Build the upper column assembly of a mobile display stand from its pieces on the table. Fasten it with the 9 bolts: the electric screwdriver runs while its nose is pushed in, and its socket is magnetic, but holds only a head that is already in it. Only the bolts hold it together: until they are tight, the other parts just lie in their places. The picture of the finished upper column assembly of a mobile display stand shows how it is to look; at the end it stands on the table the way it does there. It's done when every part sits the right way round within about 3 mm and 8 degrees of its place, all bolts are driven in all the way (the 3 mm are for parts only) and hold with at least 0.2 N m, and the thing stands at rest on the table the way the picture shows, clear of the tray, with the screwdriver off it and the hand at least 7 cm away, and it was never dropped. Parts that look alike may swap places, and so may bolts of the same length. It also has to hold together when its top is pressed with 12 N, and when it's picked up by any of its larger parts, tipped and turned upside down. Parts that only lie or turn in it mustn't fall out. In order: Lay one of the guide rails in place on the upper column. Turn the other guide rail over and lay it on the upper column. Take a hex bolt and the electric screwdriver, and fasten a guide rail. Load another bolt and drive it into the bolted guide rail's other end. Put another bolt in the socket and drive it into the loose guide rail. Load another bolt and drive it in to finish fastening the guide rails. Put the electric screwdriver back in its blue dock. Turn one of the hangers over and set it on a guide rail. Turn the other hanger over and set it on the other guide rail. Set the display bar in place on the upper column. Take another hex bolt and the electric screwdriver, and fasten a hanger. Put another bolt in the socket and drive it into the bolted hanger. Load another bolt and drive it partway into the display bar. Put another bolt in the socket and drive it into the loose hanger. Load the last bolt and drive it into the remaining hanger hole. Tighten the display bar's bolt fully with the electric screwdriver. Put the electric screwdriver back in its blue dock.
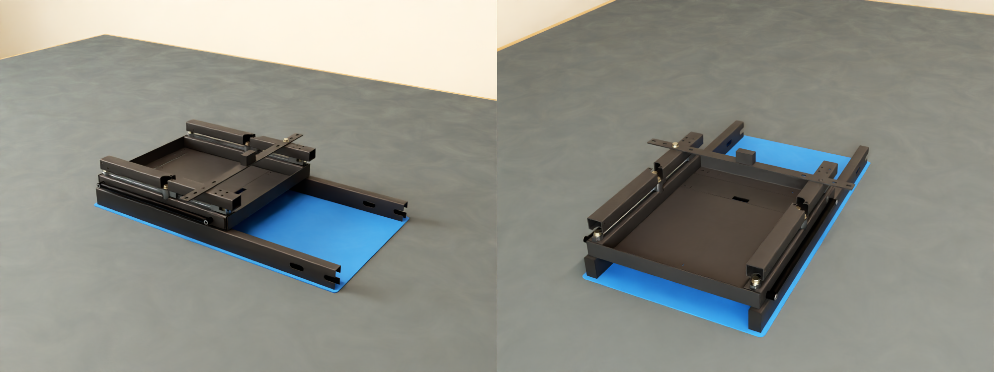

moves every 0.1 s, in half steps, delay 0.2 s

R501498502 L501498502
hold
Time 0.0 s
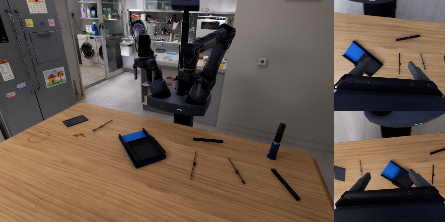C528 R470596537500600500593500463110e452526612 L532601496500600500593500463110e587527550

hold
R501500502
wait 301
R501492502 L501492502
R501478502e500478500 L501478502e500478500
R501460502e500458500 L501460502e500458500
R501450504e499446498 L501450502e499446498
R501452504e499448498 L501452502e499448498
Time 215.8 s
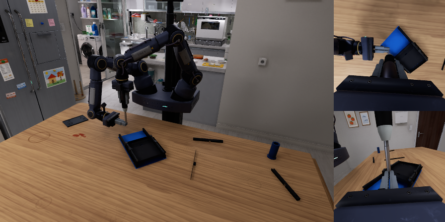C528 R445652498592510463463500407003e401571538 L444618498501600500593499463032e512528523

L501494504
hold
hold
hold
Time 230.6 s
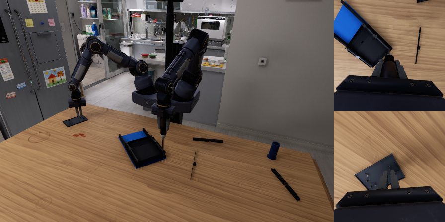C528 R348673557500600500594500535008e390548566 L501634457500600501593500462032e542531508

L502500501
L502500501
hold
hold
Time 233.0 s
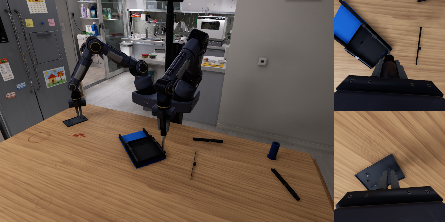C528 R348673558500600500594500535008e390548566 L501635457500600500593500462032e541531507

hold
hold
hold
hold
hold
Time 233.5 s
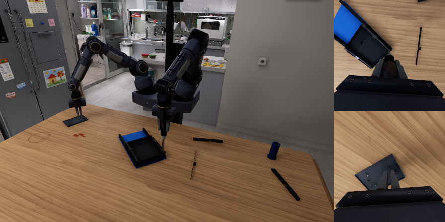C528 R348673558500600500594500535008e390548566 L501635457500600501593500462032e542531507

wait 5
L503504503
L503506503
hold
hold
L503506503
hold
L503506503
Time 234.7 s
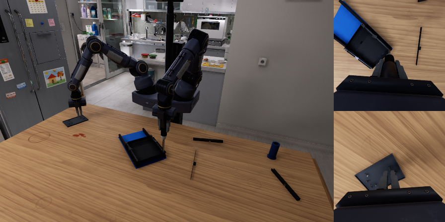C528 R348673558500600500594500535008e390548566 L501636457500600500593500462032e542531507

L503506503
hold
L503506503
hold
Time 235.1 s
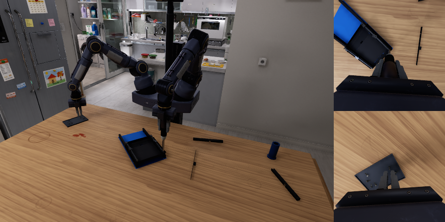C528 R348673558500600500594500535008e390548566 L501636457499600500593501462032e542531507

hold
hold
L505508505
hold
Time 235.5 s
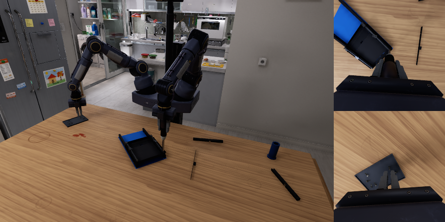C528 R348673558500600500594500535008e390548566 L501636457499600500593501462032e542531507

hold
L503506503
hold
hold
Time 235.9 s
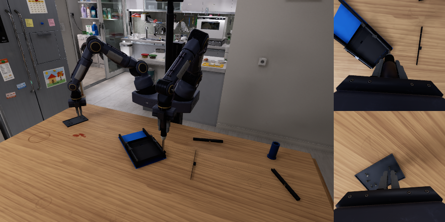C528 R348673558500600500594500535008e390548566 L501636457499600500593501462032e542531507

hold
hold
hold
hold
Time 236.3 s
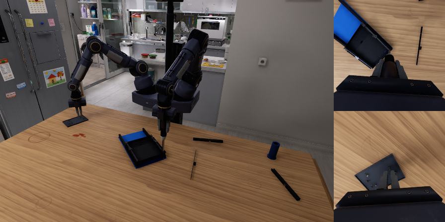C528 R348673558500600500594500535008e390548566 L501636457499600500593500462032e542531507

hold
hold
hold
hold
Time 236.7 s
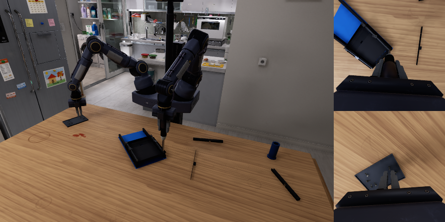C528 R348673558500600500594500535008e390548566 L501636457499600500593500462032e542531507

hold
hold
hold
hold
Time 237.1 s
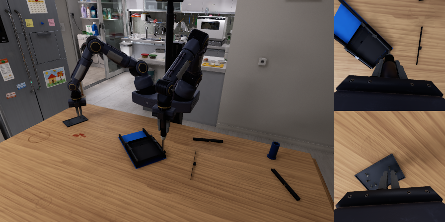C528 R348673558500600500594500535008e390548566 L501636457499600500593500462032e542531507

hold
hold
hold
hold
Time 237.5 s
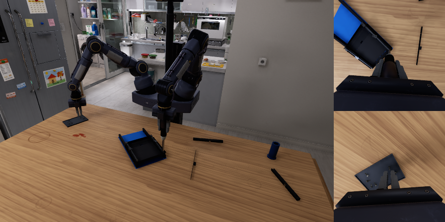C528 R348673558500600500594500535008e390548566 L501636457499600500593501462032e542531507

hold
hold
hold
hold
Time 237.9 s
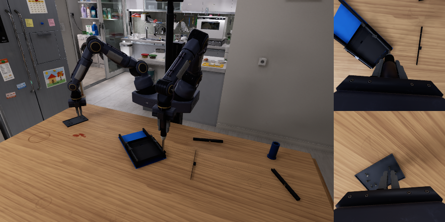C528 R348673558500600500594500535008e390548566 L501636457499600500593500462032e542531507

hold
hold
L503504503
L505498503
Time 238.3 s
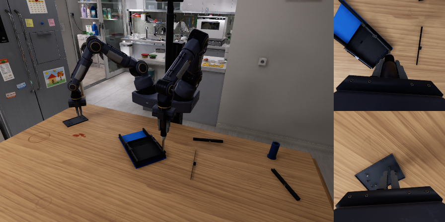C528 R348673558500600500594500535008e390548566 L501636457499600500593500462032e542531507

L505492505
L505486505
L501476504
L495470504
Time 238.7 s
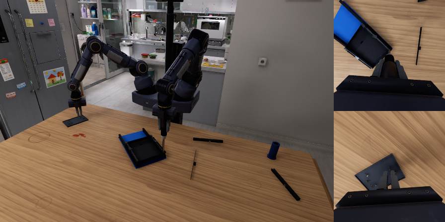C528 R348673557500600500594500535008e390548566 L502635457500600500593500462032e542531508

L489472505
L485480506
L482486509
L482490509
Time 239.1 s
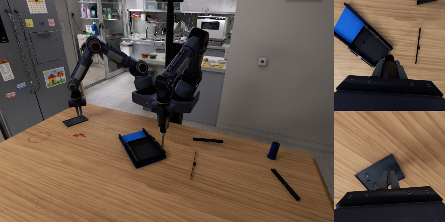C528 R348673558500600500594500535008e390548566 L499630458500600501593500462032e542529509

L483494507
L491496505
hold
hold
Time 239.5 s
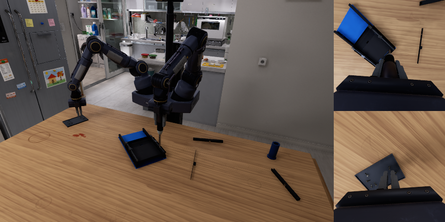C528 R348673557500600500594500535008e390548566 L496629459500600501593500462032e540529510

hold
hold
hold
hold
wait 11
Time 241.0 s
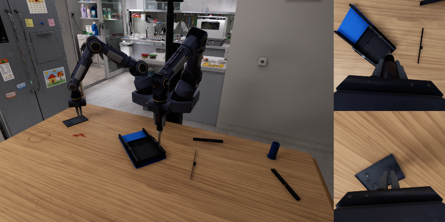C528 R348673557500600500594500535008e390548566 L496629459500600501593500462032e540529510

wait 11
L504498501
L513500496
L525502493
L533506491
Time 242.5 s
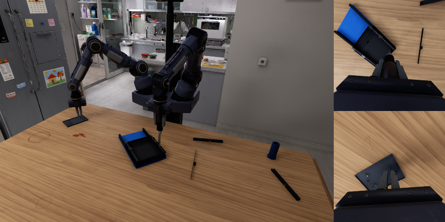C528 R348673558500600500594500535008e390548566 L497629459500600501593500462032e541529509

L529508494
L520512497
L508512498
L502510499
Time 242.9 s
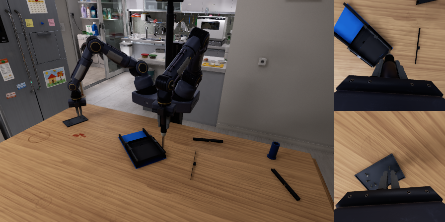C528 R348673557500600500594500535008e390548566 L502632457500600501593501462032e543530509

L501504502
hold
L501500504
L502500501
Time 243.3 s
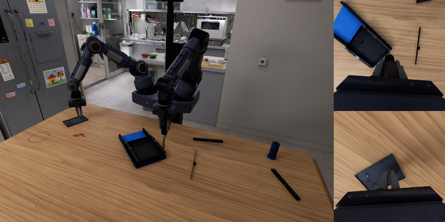C528 R348673557500600500594500535008e390548566 L502633457500600501593501462032e543530508

L502502501
hold
L502500501
hold
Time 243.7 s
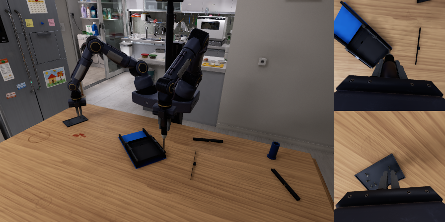C528 R348673557500600500594500535008e390548566 L502634457500600501593501462032e542530508

L502500499
hold
hold
hold
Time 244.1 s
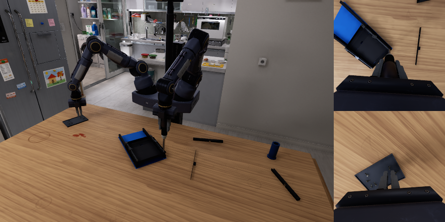C528 R348673558500600500594500535008e390548566 L502635457500600501593501462032e542531508

hold
hold
hold
hold
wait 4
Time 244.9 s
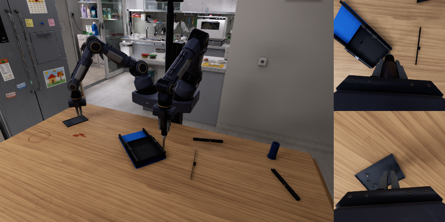C528 R348673557500600500594500535008e390548566 L502635457500600501593501462032e542531507

L501498502
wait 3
L501500502
hold
L502500499
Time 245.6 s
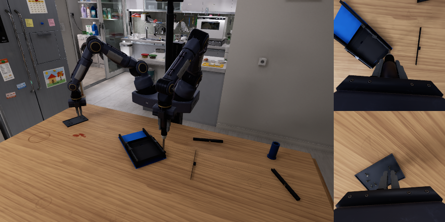C528 R348673557500600500594500535008e390548566 L502635457500600501593501462032e542531507

L502500499
hold
L502498501
L504498501
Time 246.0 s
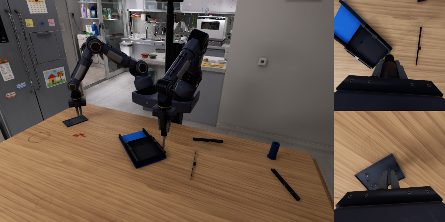C528 R348673557500600500594500535008e390548566 L501635457500600501593501462032e542531507

L505498503
hold
L501498504
hold
L499498502
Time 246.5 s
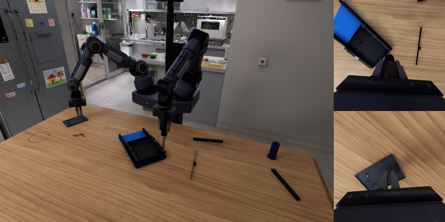C528 R348673558500600500594500535008e390548566 L502635457499600500593501462032e542531507

hold
hold
L501500502
hold
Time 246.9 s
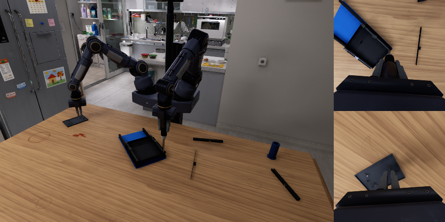C528 R348673558500600500594500535008e390548566 L501635457500600500593500463032e542531507

L503502503
hold
hold
hold
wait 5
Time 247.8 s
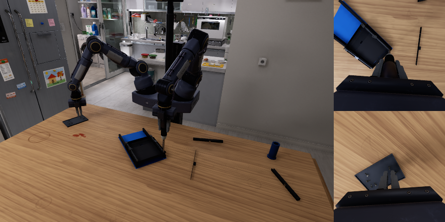C528 R348673558500600500594500535008e390548566 L501636457500600500593500462032e542531507

hold
L503504503
L503506503
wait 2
L503506503
hold
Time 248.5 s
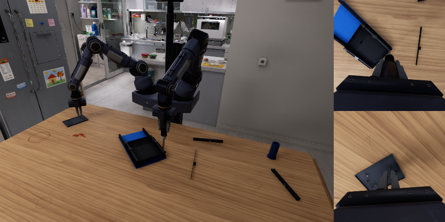C528 R348673558500600500594500535008e390548566 L501636457500600500593500462032e542531507

hold
hold
hold
L503506503
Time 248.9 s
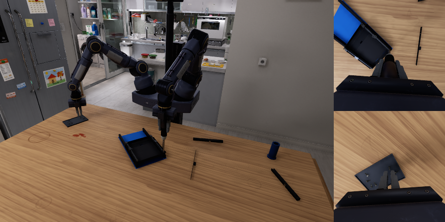C528 R348673558500600500594500535008e390548566 L501636457500600500593500462032e542531507

hold
hold
hold
L503506503
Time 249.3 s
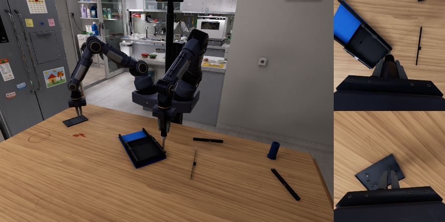C528 R348673558500600500594500535008e390548566 L501636457500600500593500462032e542531507

hold
hold
hold
Le484502500
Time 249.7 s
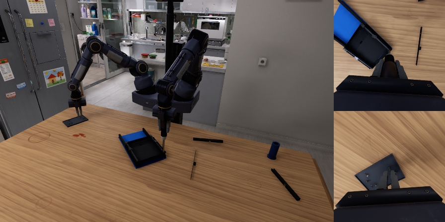C528 R348673558500600500594500535008e390548566 L501636457500600500593500463032e542531507

hold
hold
L503506503
hold
